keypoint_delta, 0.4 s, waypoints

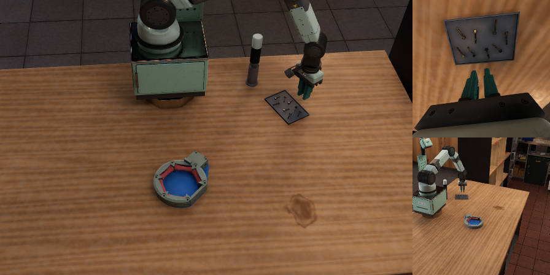R 409 1381 1443, 0 100 0, -60 0 80, 17. Camera 1429, 3 75 66, 100 -4 0

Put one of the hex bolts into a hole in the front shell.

R477470484523499515524499517
